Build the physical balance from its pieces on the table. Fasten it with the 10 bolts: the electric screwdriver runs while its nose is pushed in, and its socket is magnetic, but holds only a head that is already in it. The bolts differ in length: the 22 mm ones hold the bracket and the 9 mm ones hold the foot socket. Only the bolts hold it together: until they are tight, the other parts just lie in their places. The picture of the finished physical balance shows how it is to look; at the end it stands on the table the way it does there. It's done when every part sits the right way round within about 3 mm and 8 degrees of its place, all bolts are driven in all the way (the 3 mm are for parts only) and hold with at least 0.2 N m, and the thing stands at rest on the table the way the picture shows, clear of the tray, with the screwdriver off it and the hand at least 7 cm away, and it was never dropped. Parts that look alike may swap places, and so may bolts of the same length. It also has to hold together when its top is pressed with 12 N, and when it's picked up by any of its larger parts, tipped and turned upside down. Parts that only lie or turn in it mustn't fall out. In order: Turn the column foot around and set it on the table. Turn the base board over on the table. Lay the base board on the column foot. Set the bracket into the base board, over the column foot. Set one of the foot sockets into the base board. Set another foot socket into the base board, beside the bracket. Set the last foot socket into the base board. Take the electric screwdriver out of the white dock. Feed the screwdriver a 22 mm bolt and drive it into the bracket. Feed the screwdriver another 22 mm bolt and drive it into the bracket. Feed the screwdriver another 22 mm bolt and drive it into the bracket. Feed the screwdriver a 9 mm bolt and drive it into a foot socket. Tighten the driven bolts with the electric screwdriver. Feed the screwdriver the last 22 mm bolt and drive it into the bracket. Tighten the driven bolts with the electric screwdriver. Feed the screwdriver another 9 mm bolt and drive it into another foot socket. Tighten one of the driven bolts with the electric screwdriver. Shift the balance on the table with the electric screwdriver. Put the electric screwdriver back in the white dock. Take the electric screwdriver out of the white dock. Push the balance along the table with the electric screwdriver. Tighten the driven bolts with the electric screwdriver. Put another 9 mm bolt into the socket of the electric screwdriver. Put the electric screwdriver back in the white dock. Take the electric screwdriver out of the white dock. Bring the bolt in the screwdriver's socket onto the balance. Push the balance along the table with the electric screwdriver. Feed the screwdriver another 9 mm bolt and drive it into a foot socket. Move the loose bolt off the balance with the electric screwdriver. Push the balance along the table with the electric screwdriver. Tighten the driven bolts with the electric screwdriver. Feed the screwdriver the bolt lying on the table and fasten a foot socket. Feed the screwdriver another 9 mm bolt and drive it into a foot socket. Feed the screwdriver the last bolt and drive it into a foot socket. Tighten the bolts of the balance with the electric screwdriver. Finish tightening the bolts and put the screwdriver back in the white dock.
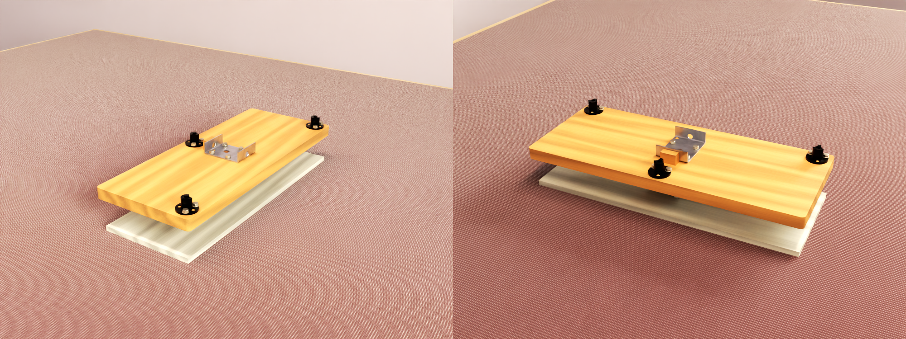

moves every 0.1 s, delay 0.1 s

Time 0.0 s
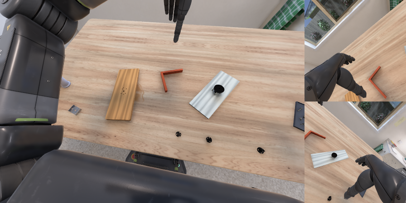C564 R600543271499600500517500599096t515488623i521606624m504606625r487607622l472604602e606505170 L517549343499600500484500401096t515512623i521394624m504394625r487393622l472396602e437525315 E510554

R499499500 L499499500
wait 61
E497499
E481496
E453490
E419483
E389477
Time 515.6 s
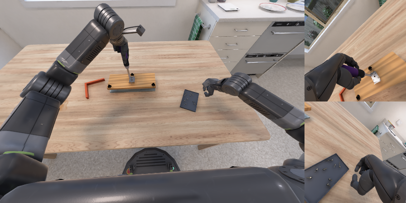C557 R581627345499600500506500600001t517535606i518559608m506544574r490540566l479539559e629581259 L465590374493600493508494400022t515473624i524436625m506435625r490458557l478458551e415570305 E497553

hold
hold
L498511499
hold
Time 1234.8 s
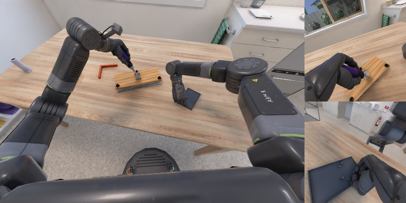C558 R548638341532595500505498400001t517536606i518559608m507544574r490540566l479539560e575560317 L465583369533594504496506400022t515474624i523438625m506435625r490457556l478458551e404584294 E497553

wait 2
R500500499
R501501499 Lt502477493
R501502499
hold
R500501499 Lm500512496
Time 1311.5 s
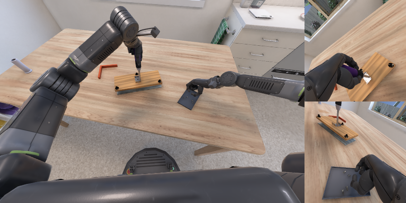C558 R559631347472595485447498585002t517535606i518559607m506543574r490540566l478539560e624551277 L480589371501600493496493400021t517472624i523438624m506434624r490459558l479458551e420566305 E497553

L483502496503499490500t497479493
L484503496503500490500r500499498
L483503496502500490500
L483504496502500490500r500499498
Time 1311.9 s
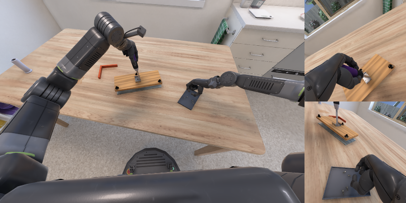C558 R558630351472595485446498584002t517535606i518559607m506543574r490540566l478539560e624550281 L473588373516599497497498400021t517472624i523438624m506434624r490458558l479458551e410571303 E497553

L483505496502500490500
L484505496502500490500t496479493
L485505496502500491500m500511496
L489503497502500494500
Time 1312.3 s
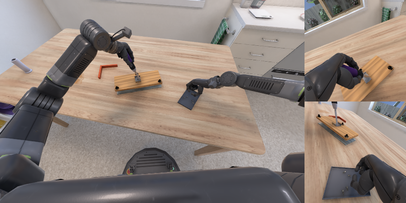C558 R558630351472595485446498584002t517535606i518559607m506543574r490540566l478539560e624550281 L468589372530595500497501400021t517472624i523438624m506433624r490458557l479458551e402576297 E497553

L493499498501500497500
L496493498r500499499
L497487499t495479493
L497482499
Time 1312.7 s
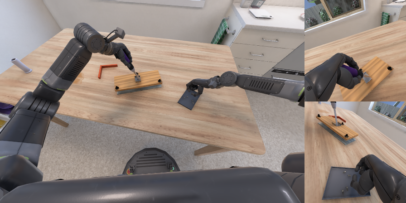C558 R558630351472595485446498584002t517535606i518559607m506543574r490540566l478539560e624550281 L466588371534594501497502400021t516472623i523438624m507433624r490457557l478458551e399577294 E497553

L498482498i500504499
L498487498t497479493
hold
hold
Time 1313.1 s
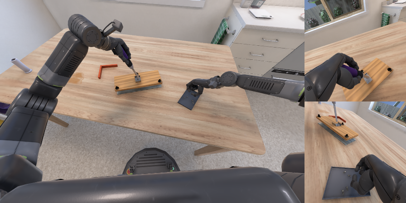C558 R558630351472595485446498584002t517535606i518559607m506543574r490540566l478539560e624550281 L465583371534594501497502400021t516472624i523438624m506433624r489457557l478458551e399575295 E497553

hold
hold
hold
hold
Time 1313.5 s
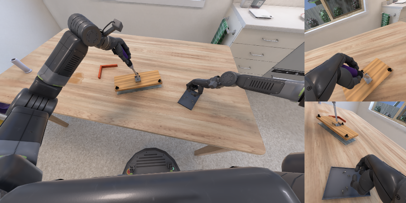C558 R558630351472595485446498584002t517535606i518559607m506543574r490540566l478539560e624550281 L465583371534594501497502400021t516472624i523438624m506433624r489457557l478458551e399575295 E497553

hold
hold
hold
hold
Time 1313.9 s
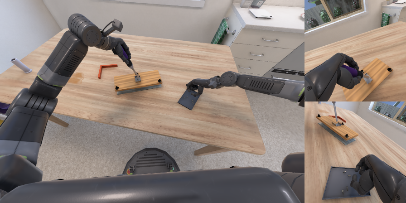C558 R558630351472595485446498584002t517535606i518559607m506543574r490540566l478539560e624550281 L465583371534594501497502400021t516472624i523438624m506433624r489457557l478458551e399575295 E497553

hold
hold
Lt496479493
hold
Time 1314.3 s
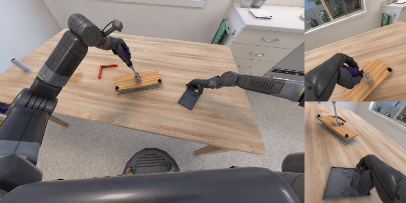C558 R558630351472595485446498584002t517535606i518559607m506543574r490540566l478539560e624550281 L465583371534594501497502400021t516472624i523438624m506433624r489457557l478458551e399575295 E497553

hold
hold
hold
hold
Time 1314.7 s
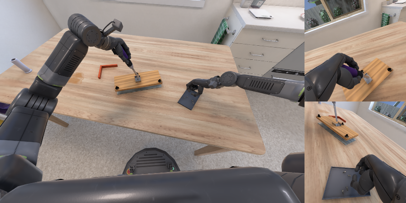C558 R558630351472595485446498584002t517535606i518559607m506543574r490540566l478539560e624550281 L465583371534594501497502400021t516472624i523438624m506433624r489457557l478458551e399575295 E497553

hold
hold
hold
hold
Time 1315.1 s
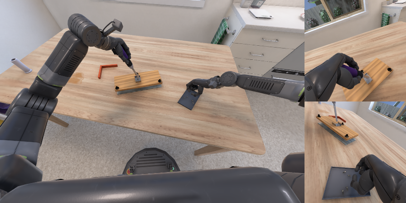C558 R558630351472595485446498584002t517535606i518559607m506543574r490540566l478539560e624550281 L465583371534594501497502400021t516472624i523438624m506433624r489457557l478458551e399575295 E497553

hold
hold
hold
hold
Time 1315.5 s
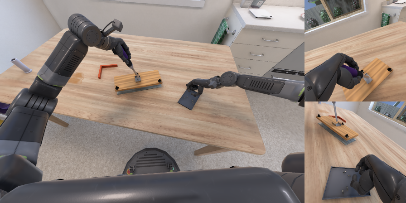C558 R558630351472595485446498584002t517535606i518559607m506543574r490540566l478539560e624550281 L465583371534594501497502400021t516472624i523438624m506433624r489457557l478458551e399575295 E497553

hold
hold
hold
hold
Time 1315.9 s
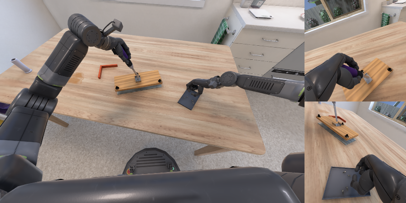C558 R558630351472595485446498584002t517535606i518559607m506543574r490540566l478539560e624550281 L465583371534594501497502400021t516472624i523438624m506433624r489457557l478458551e399575295 E497553

hold
hold
hold
hold
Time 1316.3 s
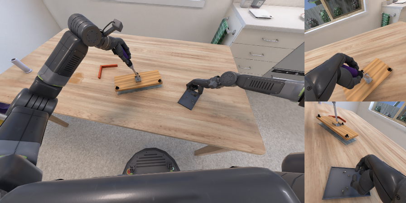C558 R558630351472595485446498584002t517535606i518559607m506543574r490540566l478539560e624550281 L465583371534594501497502400021t516472624i523438624m506433624r489457557l478458551e399575295 E497553

hold
hold
hold
hold
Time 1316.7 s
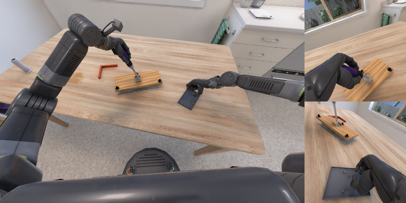C558 R558630351472595485446498584002t517535606i518559607m506543574r490540566l478539560e624550281 L465583371534594501497502400021t516472624i523438624m506433624r489457557l478458551e399575295 E497553

hold
hold
hold
Li499503499
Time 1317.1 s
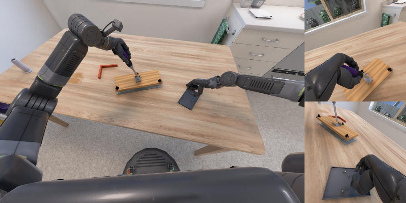C558 R558630351472595485446498584002t517535606i518559607m506543574r490540566l478539560e624550281 L465583371534594501497502400021t516472624i523438624m506433624r489457557l478458551e399575295 E497553

hold
hold
hold
hold
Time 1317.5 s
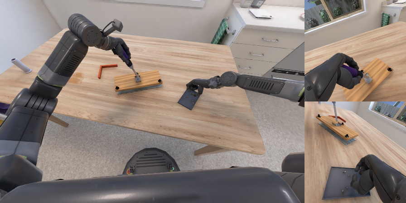C558 R558630351472595485446498584002t517535606i518559607m506543574r490540566l478539560e624550281 L465583371534594501497502400021t516472624i523438624m506433624r489457557l478458551e399575295 E497553

hold
hold
hold
Lm499512495
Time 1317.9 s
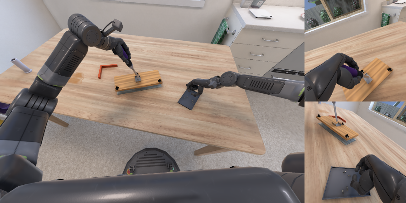C558 R558630351472595485446498584002t517535606i518559607m506543574r490540566l478539560e624550281 L465583371534594501497502400021t516472624i523438624m506433624r489457557l478458551e399575295 E497553

hold
hold
hold
hold
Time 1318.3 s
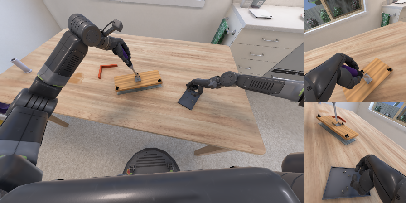C558 R558630351472595485446498584002t517535606i518559607m506543574r490540566l478539560e624550281 L465583371534594501497502400021t516472624i523438624m506433624r489457557l478458551e399575295 E497553

hold
hold
hold
hold
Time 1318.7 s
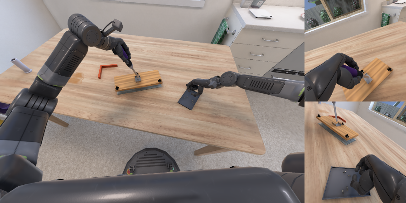C558 R558630351472595485446498584002t517535606i518559607m506543574r490540566l478539560e624550281 L465583371534594501497502400021t516472624i523438624m506433624r489457557l478458551e399575295 E497553

hold
hold
hold
hold
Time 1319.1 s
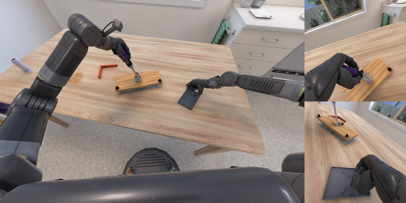C558 R558630351472595485446498584002t517535606i518559607m506543574r490540566l478539560e624550281 L465583371534594501497502400021t516472624i523438624m506433624r489457557l478458551e399575295 E497553

hold
hold
Lt496480493
hold
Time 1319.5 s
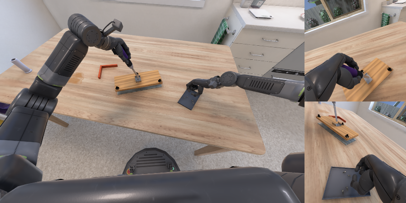C558 R558630351472595485446498584002t517535606i518559607m506543574r490540566l478539560e624550281 L465583371534594501497502400021t516472624i523438624m506433624r489457557l478458551e399575295 E497553

hold
hold
hold
hold
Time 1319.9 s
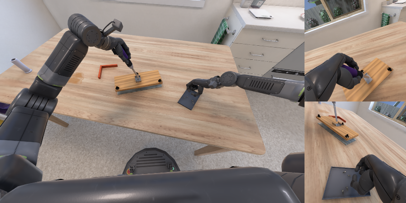C558 R558630351472595485446498584002t517535606i518559607m506543574r490540566l478539560e624550281 L465583371534594501497502400021t515472623i523438624m506433624r489457557l478458551e399575295 E497553

hold
hold
hold
hold
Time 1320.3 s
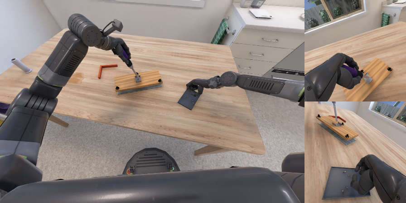C558 R558630351472595485446498584002t517535606i518559607m506543574r490540566l478539560e624550281 L465583371534594501497502400021t515472623i523438624m506433624r489457557l478458551e399575295 E497553

hold
hold
Lt495480493
hold
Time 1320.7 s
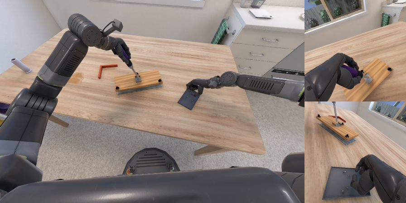C558 R558630351472595485446498584002t517535606i518559607m506543574r490540566l478539560e624550281 L465583371534594501497502400021t515472623i523438624m506433624r489457557l478458551e399575295 E497553

hold
hold
hold
hold
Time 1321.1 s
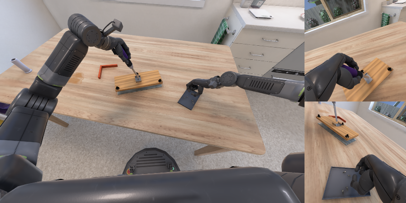C558 R558630351472595485446498584002t517535606i518559607m506543574r490540566l478539560e624550281 L465583371534594501497502400021t515472623i523438624m506433624r489457557l478458551e399575295 E497553

L500498499500501500500
L501497500501503501500
L504496501501507503500
L508495503501512506500
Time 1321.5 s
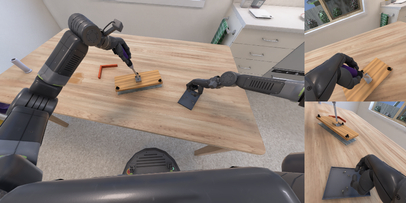C558 R558630351472595485446498584002t517535606i518559607m506543574r490540566l478539560e624550281 L466583372532595500492503400021t515472623i523438624m506433624r489457557l478458551e400575296 E497553

L512494504501516508500
L516494504501520510500
L518494503502523512500
L519494502502524512500
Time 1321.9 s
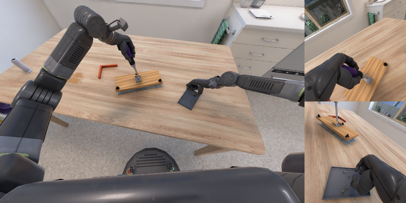C558 R558630351472595485446498584002t517535606i518559607m506543574r490540566l478539560e624550281 L471582373521598495470501405021t515472623i523438624m506433624r489457557l478458551e404571300 E497553

L517495501502523512500
L516497500501522511500
L514499499502519509500
L510502498501513506500
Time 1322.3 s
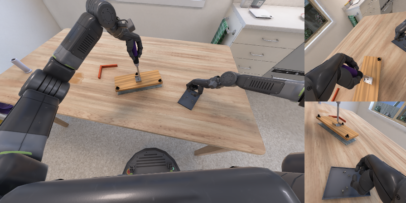C558 R558630351472595485446498584002t517535606i518559607m506543574r490540566l478539560e624550281 L477581374502600492441495419021t515472623i523438624m506433624r489457557l478458551e412565306 E497553

L506505498501508504500
L502504499
L501503499
hold
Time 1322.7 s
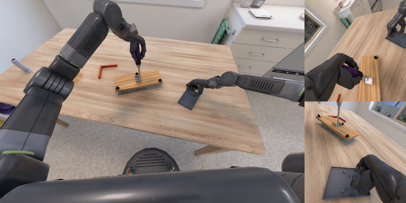C558 R558630351472595485446498584002t517535606i518559607m506543574r490540566l478539560e624550281 L480583374496600493434493425021t515472623i523438624m506433624r489457557l478458551e416564307 E497553

hold
hold
hold
hold
